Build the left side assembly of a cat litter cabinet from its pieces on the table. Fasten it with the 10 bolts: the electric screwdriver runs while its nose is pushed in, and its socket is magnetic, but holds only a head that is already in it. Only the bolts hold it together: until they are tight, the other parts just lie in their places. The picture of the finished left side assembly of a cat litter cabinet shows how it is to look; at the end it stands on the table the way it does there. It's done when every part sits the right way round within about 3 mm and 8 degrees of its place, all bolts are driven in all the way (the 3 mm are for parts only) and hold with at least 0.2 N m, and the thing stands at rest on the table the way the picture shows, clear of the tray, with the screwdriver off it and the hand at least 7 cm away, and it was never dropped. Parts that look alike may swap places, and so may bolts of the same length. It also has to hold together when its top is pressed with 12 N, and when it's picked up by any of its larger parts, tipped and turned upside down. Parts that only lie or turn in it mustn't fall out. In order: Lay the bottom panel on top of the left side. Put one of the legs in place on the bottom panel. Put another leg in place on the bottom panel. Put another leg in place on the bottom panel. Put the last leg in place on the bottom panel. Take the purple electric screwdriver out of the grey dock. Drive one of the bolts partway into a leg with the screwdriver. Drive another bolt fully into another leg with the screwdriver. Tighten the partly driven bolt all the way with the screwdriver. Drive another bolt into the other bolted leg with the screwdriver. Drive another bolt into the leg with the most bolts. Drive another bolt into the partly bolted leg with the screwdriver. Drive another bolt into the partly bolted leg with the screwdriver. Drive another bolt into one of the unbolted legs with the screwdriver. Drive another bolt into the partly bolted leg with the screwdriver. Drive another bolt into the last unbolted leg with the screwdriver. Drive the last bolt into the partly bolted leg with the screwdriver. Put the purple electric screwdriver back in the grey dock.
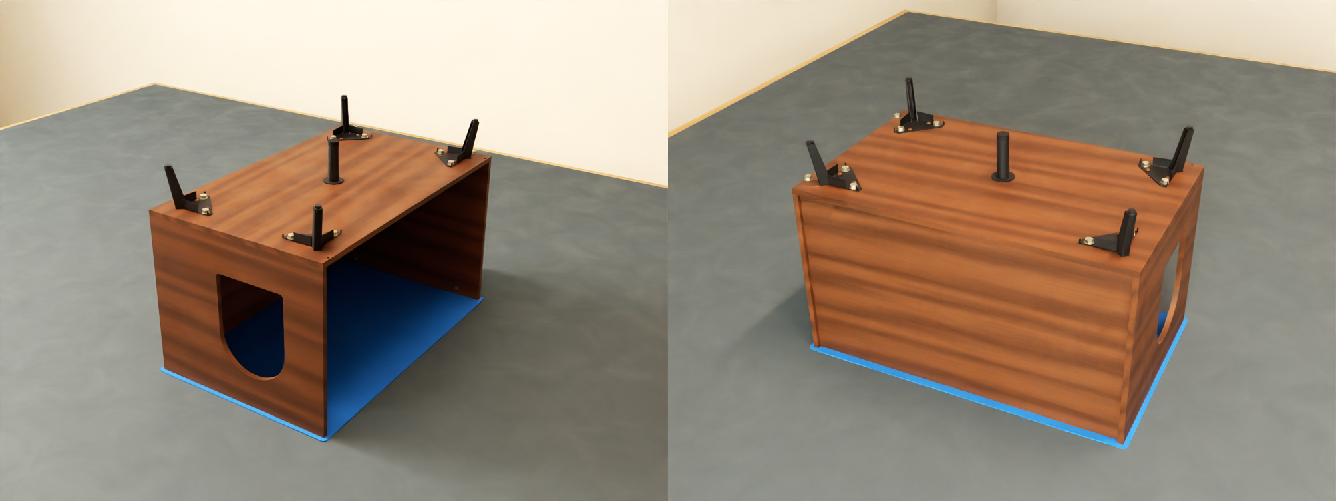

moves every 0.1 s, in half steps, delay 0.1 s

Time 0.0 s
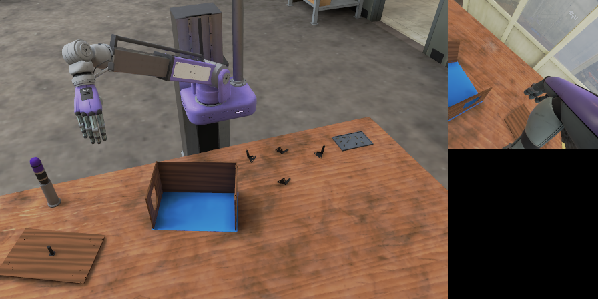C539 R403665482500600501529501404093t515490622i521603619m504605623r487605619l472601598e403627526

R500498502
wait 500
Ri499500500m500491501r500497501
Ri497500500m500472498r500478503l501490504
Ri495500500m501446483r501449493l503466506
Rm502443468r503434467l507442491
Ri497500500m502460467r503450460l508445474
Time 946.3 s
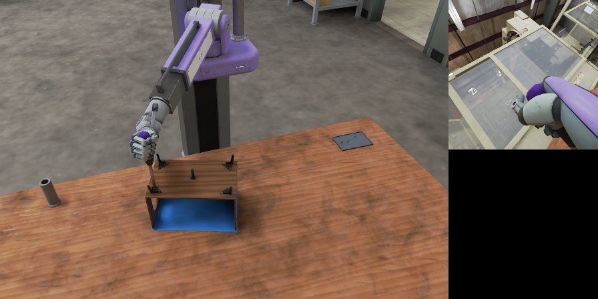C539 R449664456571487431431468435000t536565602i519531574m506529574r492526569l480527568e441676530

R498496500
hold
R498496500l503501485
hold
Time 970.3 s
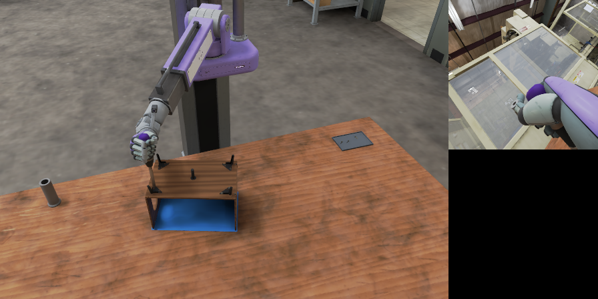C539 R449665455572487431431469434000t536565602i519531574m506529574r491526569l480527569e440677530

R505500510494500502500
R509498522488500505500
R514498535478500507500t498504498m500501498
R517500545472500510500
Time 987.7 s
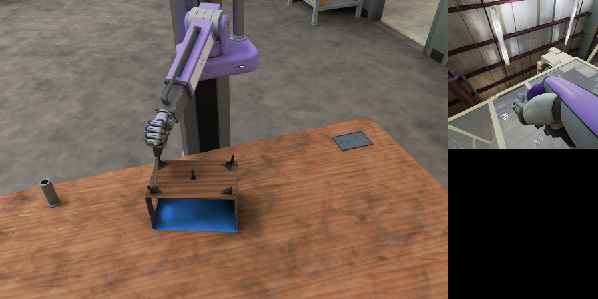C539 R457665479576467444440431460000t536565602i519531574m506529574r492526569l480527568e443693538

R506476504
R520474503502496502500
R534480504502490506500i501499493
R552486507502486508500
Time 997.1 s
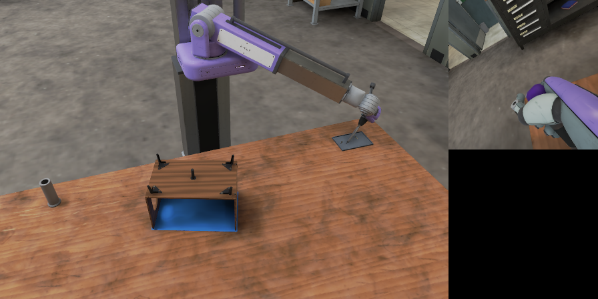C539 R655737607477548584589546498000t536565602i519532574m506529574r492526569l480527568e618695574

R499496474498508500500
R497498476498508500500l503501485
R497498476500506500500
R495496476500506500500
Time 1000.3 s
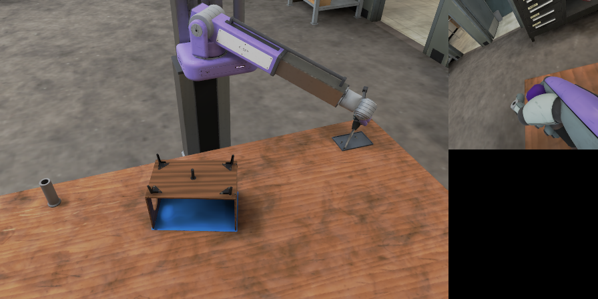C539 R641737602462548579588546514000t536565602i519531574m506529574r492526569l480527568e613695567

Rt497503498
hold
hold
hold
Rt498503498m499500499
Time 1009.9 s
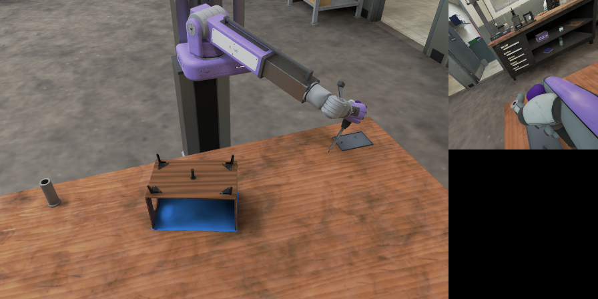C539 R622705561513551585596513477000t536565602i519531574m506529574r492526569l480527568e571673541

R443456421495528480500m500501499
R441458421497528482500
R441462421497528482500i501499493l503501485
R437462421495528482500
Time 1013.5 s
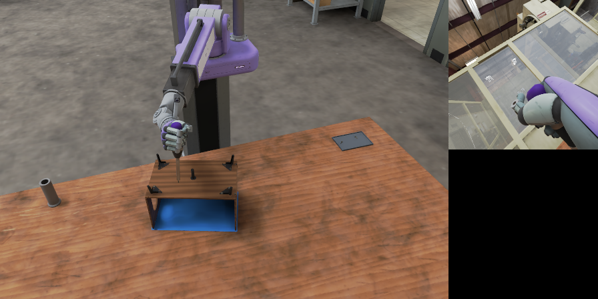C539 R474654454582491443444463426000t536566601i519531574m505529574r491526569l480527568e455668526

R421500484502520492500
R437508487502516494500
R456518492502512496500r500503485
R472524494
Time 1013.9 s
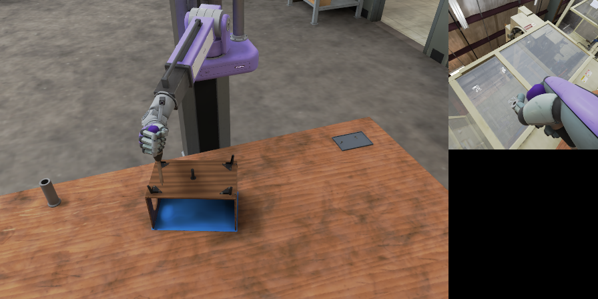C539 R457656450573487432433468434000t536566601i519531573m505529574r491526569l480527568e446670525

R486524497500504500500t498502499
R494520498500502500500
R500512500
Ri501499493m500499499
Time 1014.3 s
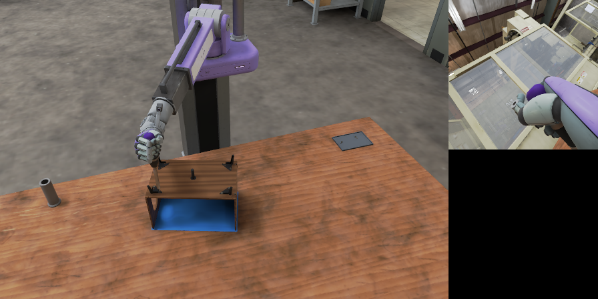C539 R455660449571486431431468435000t536565601i519531573m505529574r492526569l480527568e445674524

R500498502502500502500
hold
hold
Rl502500486
hold
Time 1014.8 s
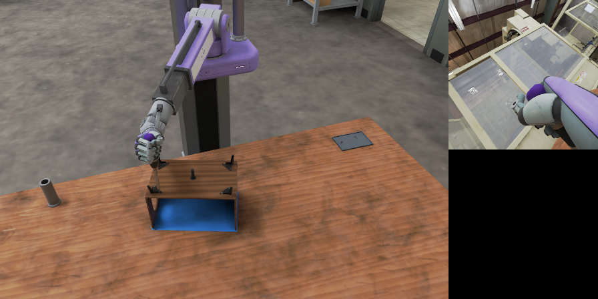C539 R455661449571487431431468435000t536565601i519531573m505528574r492526569l480527568e445674524

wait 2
Ri502499494r500503484
R500496502502500502500m500500498
Rl503501485
hold
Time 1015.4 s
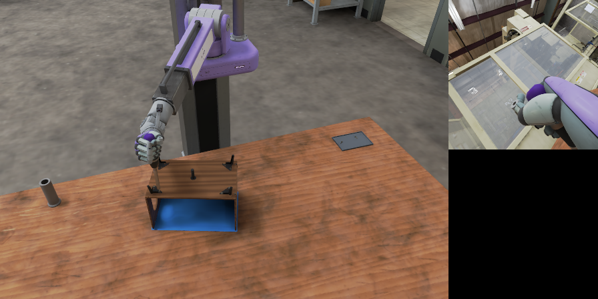C539 R455660449571488431431468434000t536565601i519531574m505529574r492526569l480527568e445673524

hold
hold
hold
Ri501499493m500501499
hold
Rt498503499
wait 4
Rm500500499
Ri500499493
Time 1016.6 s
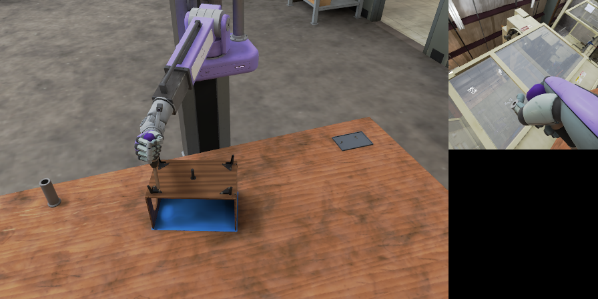C539 R455660449572488431431468434000t536565602i519531574m505529574r492526569l480527568e445673524

hold
Rl503500485
Rm500499498
hold
R502500502
R502502502
R502502504i501499494
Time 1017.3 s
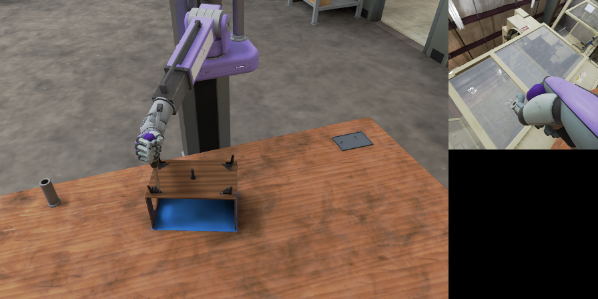C539 R455661449572488431431468434000t536565602i519531573m505529574r492526569l480527568e445674524

R500502504
R502502502
R502502502
Rm501500499
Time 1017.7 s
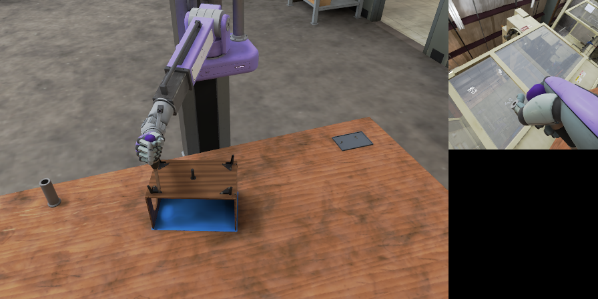C539 R455662449572488431431468434000t536565602i519531574m505529574r492526569l480527568e445675524

Rt499504498
R498498502
Rm500500499
hold
R500498502i501499494
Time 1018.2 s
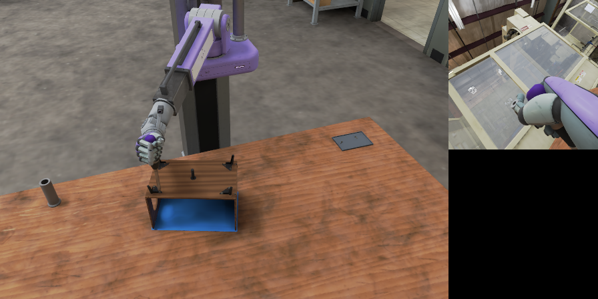C539 R455662449572488431431468434000t536565602i519531574m506529574r492526569l480527568e445675525

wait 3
R498500502
Rr500503485
R500498502t498503498m499501499
hold
hold
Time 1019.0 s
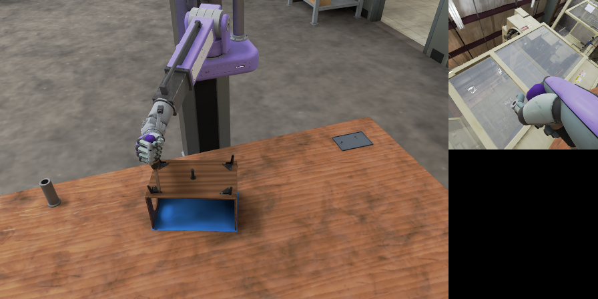C539 R455662449572488431432468434000t536565602i519531574m506529574r492526569l480527568e445675525

Rm500500499
hold
Rl502500486
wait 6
Rt497503499m501499499l503500485
hold
hold
hold
Rm500500498
hold
hold
hold
hold
Rm499500499
hold
Rt498503498
hold
hold
hold
Rl503501485
Rr499503484
Rm501500499
R500498500
hold
R502498500t499502499
R504498500
hold
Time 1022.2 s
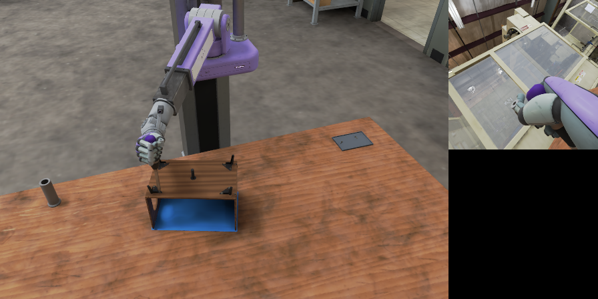C539 R456663449572488431432468434000t536565602i519531574m506529574r491526569l480527568e445675524

hold
hold
R498496504500500500500
hold
R498498502r500503485l502500485
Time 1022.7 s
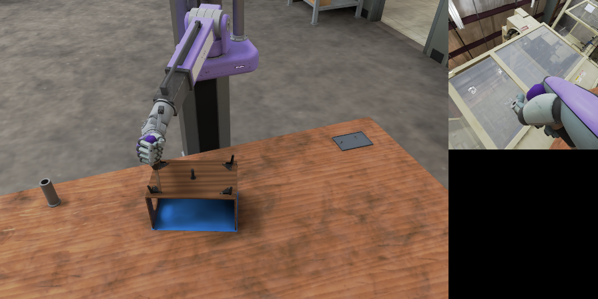C539 R455662449571487431431468434000t536565602i519531574m506529574r491526569l480527568e445675524

Rm499501498
R500498502
hold
hold
Rm500500499
Rt498503499
Rl503501485
hold
Rm501500499
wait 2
Rt498503498
R500498504
Rm500499498r500503484
hold
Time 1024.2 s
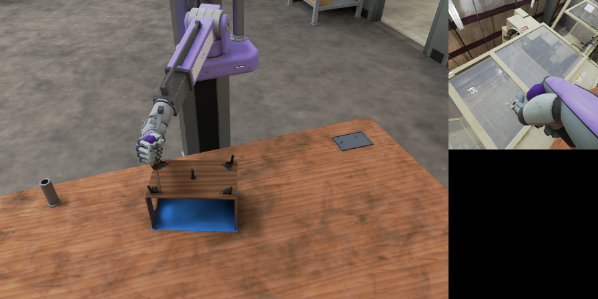C539 R455663449571487431431468434000t536565602i519531574m506529574r492526569l480527568e445675525

R498498502
hold
R500500502
R500500502
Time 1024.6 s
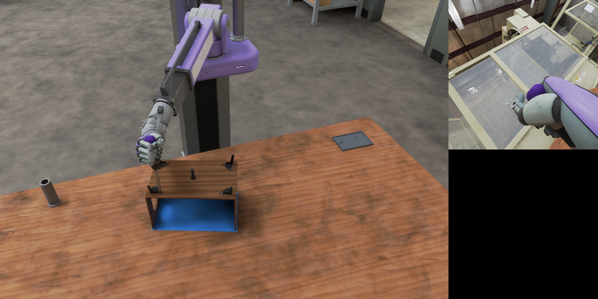C539 R455663449571487431431468435000t536565602i519531574m506529574r492526569l480527568e445676525

R500500502l503500485
R500500502
R500500502t498503498m499500499
R500500502
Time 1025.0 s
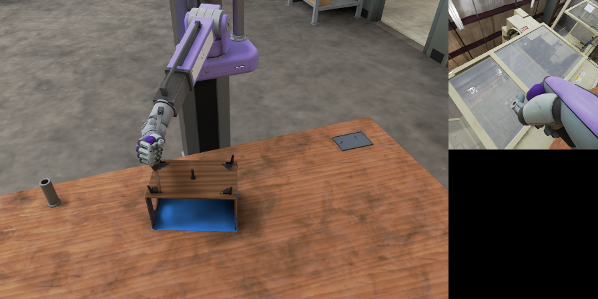C539 R455664449571487431431468435000t536565602i519531574m506529574r492526569l480527568e445676525

hold
hold
R500498502t498503499
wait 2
R500498502m501500499
R498500502
hold
R500496502
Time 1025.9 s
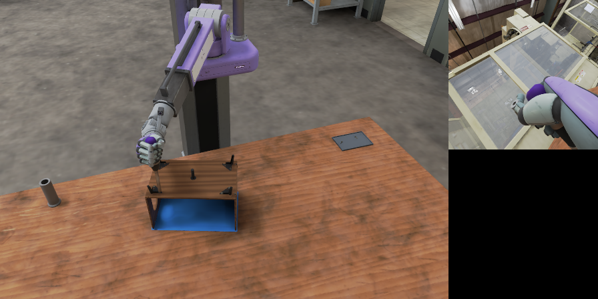C539 R455664449572487431431468434000t536565602i519531574m506529574r492526569l480527568e445676525

hold
R500496502
hold
hold
Rm500501499
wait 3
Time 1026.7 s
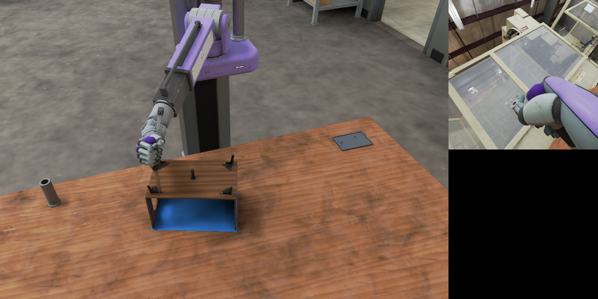C539 R455664449572487431431468434000t536565602i519532573m506529574r492526569l480527568e445676525

Rl502500486
hold
Rm499500499
hold
hold
hold
Rm500499498
Rl503501485
hold
Rm501500499
hold
Ri501500493
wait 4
Rl503500485
Ri501499494
hold
R500498502
R500500502
Rm499500499
R500500500
hold
R500498500
R500498500
hold
hold
Rm501500498
R500498504i501498494
hold
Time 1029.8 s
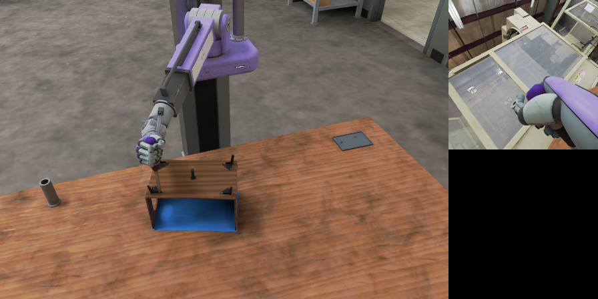C539 R455664449571488431431468434000t536565602i519532573m505529574r492526569l480527568e445676524

Rl502500485
hold
hold
Rm500500499
Rr499503485
hold
hold
Rl503501485
hold
Ri501499493
hold
Rm499500499r500503485
hold
hold
Rl503500485
hold
hold
Rm501500499
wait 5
Rl502500485
hold
hold
R498496502
hold
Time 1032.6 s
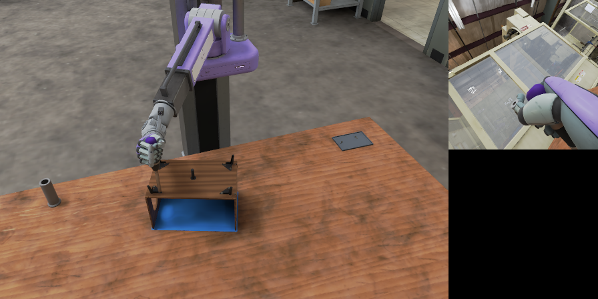C539 R455664449572488431431468434000t536565602i519531574m506529574r492526569l480527568e445676525

R500496502
Rl503501485
hold
Rm499500498
R500498502
hold
Rt498502499
R500498502
hold
Rm501500499l503500485
R498498502
Rt498503499
hold
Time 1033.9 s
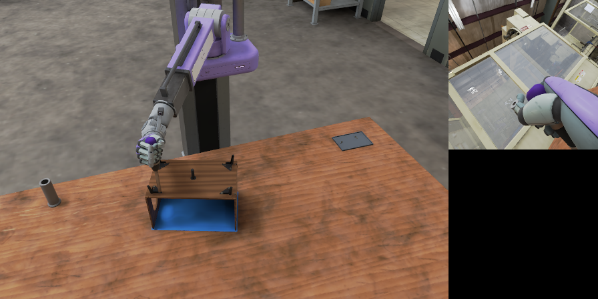C539 R455664449571487431431468435000t536565602i519532573m506529574r492526569l480527568e445677525

hold
R500500502t498503498i500500493
Rr500503484
R500498502
hold
Rt498503498i501499494
hold
Rl502500485
hold
hold
Rm499499499
hold
Rl503500485
Rt499503499
hold
hold
Rm501500498
Ri501499494
hold
hold
Rm500501499
Rt498504498
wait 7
Rt498503498i502498494m500500499l503501485
hold
hold
R498498500502500498500
R496500498i501499494
R496502498
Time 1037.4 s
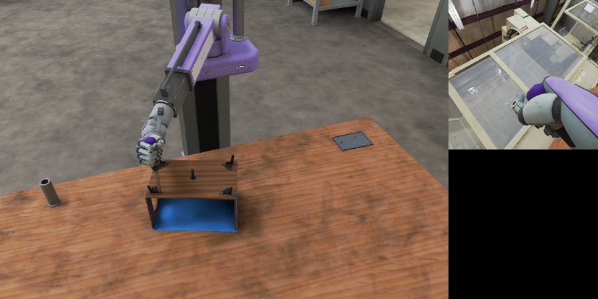C539 R455664449571487431431469434000t536565601i520531574m506529574r492526569l480527568e445676524

R500506500500500498500l503500485
R500508502m500499498
R502508502i500499494
hold
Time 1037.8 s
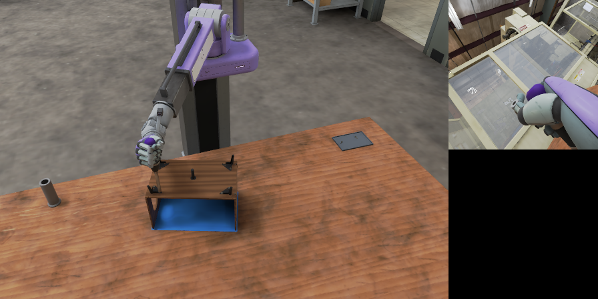C539 R455665449572487431431470434000t536565601i520531574m506529574r492526569l480527568e445677524

Rl502500485
R500504500t498503499r499503484
hold
Rm499500499
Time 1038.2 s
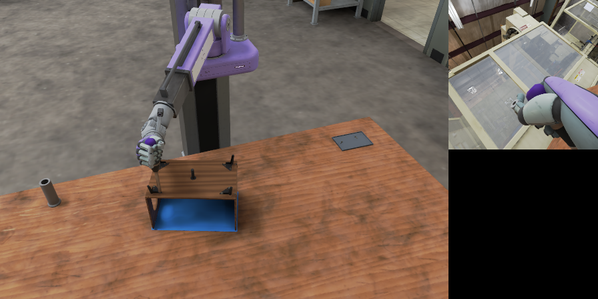C539 R455665449572488431431469434000t536565602i519531574m506528574r492526569l480527568e445677524

hold
hold
R498504500
R500504500m500500499
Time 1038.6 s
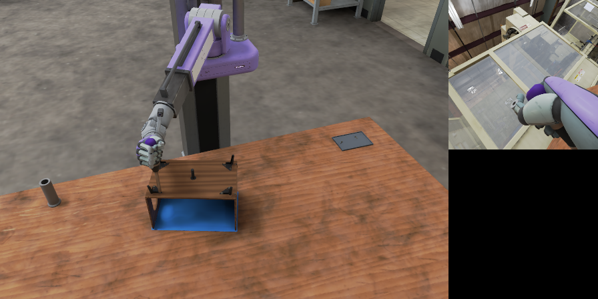C539 R455665449572488431431469434000t536565602i519531574m505529574r492526569l480527568e445677524

R500504500
Rt497504498m501500499
hold
R500504500l503500485
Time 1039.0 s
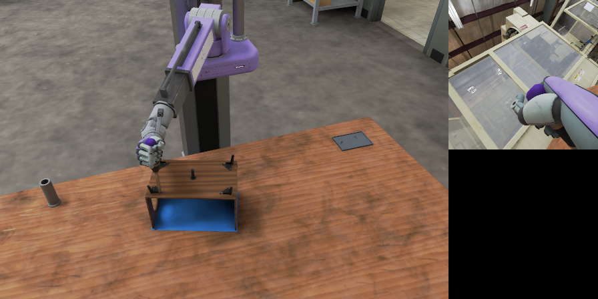C539 R455665449572488431431469434000t536565602i519531574m505529574r492526569l480527568e445677524

hold
hold
R498506500i501499494
Rm500501499
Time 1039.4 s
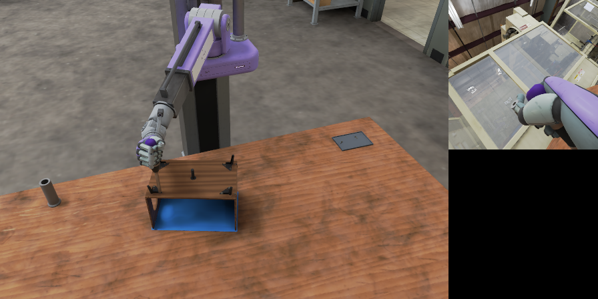C539 R455665449572488431431469434000t536565602i519531574m506529574r492526569l480527568e445677524

hold
hold
R500504500
hold
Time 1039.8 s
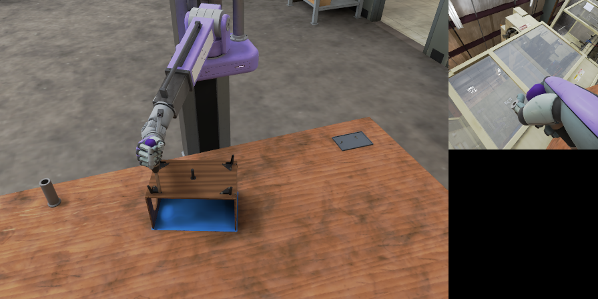C539 R455666449572488431431469434000t536565602i519531574m506529574r492526569l480527568e445678524

hold
R500506500
Rt498504497m500500499
hold
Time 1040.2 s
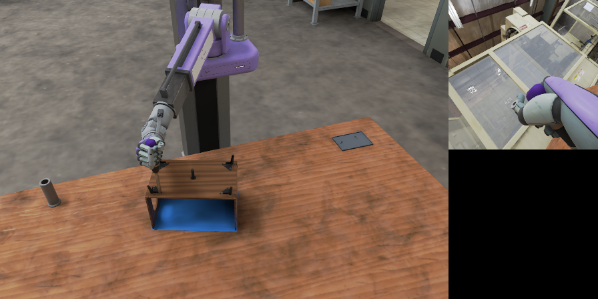C539 R455666449572488431431469434000t536565602i519531574m506529574r492526569l480527568e445678524

hold
Rm500499498
Rt499503498r500503484
hold
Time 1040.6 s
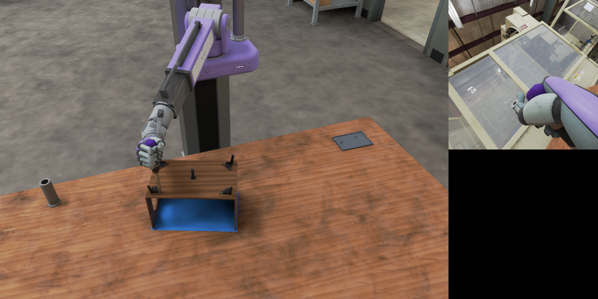C539 R455666449572488431431469434000t536566601i519531574m506529574r492526569l480527568e445678524

hold
R498506502t498503499
hold
R500504500
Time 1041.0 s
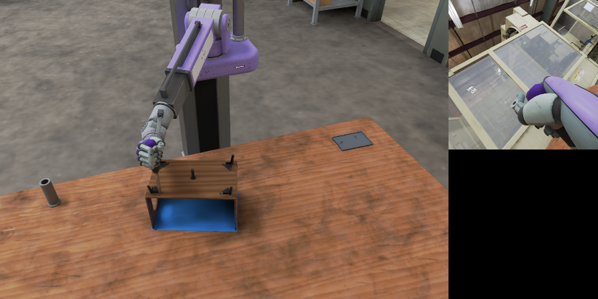C539 R455666449572488431431469434000t536566601i519531574m506529574r492526569l480527568e445678524

hold
hold
hold
Rm499500499
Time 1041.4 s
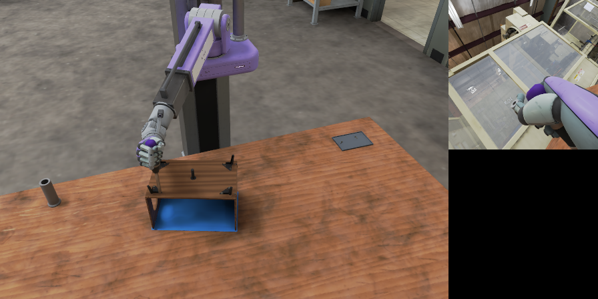C539 R455666449572488431431469434000t536565602i519531574m506529574r492526569l480527568e445678524

Rt498503499i501500494
hold
hold
hold
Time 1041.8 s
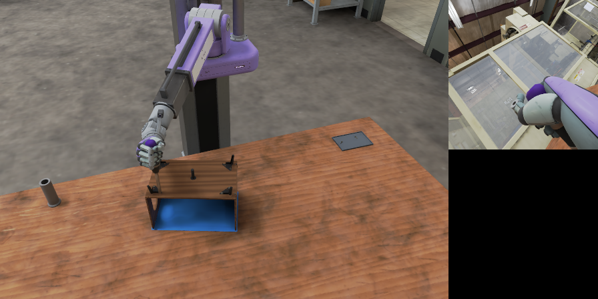C539 R455666449572488431431469434000t536565602i519532573m505529574r492526569l480527568e445678524

Rm501500499
R498504500
hold
hold
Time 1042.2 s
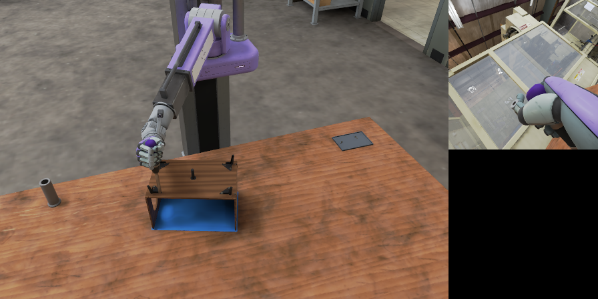C539 R455666449572488431432469434000t536565602i519532574m506529574r492526569l480527568e445678524

Rt498503498
Ri501499494m500501499
hold
Rr499503485
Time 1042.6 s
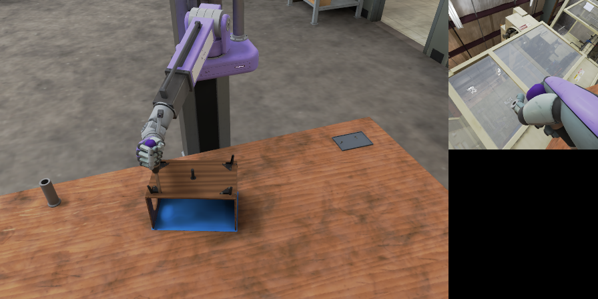C539 R455666449572488431431469434000t536565602i519532574m506529574r492526569l480527568e445678524

hold
Rm500500499
hold
hold
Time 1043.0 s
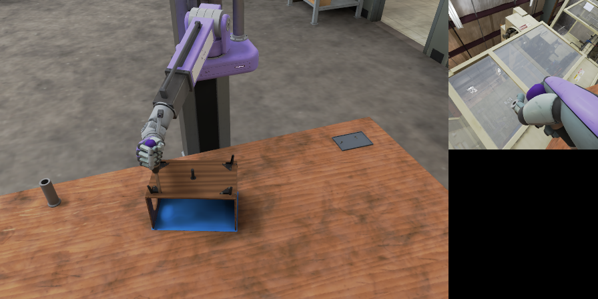C539 R455666449572488431431469434000t536565602i519532574m506529574r492526569l480527568e445678524

R500500502i501498493
R498496502
R500494502
R500496502500500500500m500499499l502500486
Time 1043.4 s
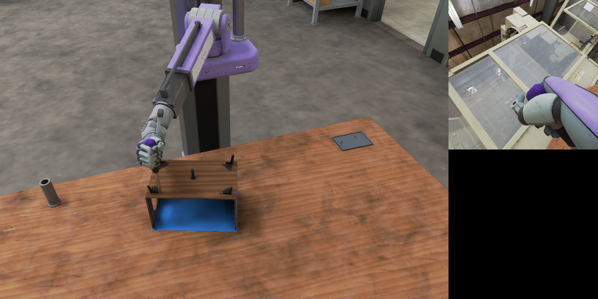C539 R455666449572487431431469434000t536565602i519531573m506529574r492526569l480527568e445677524

R502498502
hold
R500500502
R498502502498500498500
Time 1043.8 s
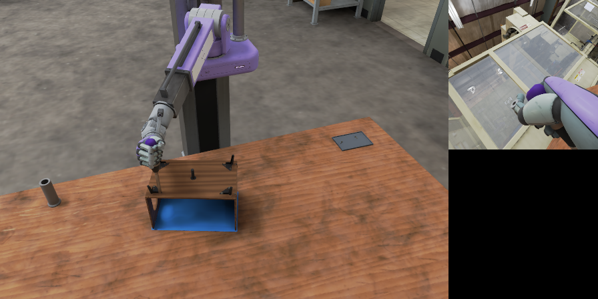C539 R455665449572488431432469434000t536565602i519531574m506529574r491526569l480527568e445677524

R498506500
R500508500m500500498r500503484
hold
R500504500500502498500l503501485
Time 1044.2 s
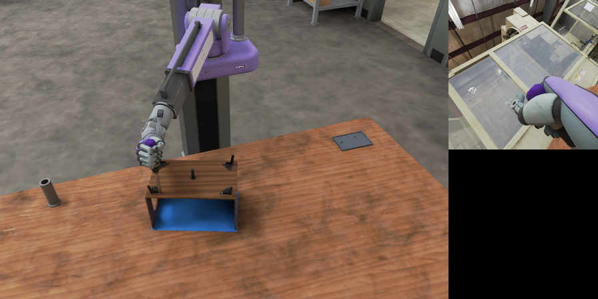C539 R455666449572487432432469434000t536565602i519531573m506528574r492526569l480527568e444678524

hold
hold
hold
Ri500499494
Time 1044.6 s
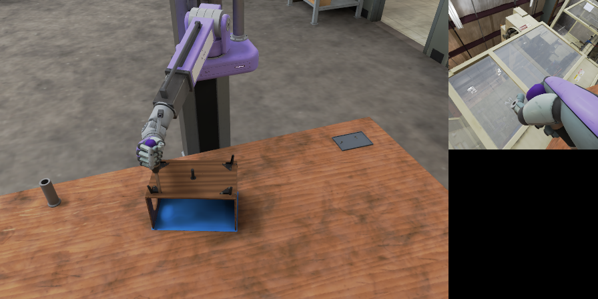C539 R455666449572488431431469434000t536565602i519531573m506529574r492526569l480527568e445678524

R498500500
R498496502
R498496502
R498498500500500498500m500501499
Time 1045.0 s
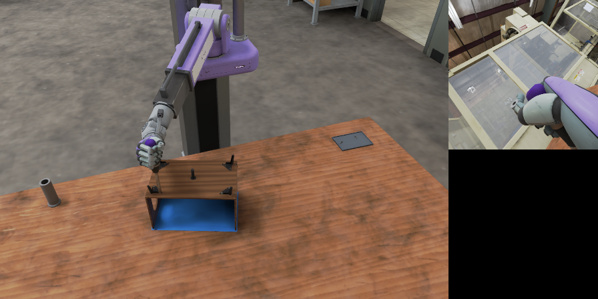C539 R455666449571487431431469434000t536565602i519531573m506529574r492526569l480527568e445678524

R498498500
hold
hold
Ri501499494r499503484l502500486
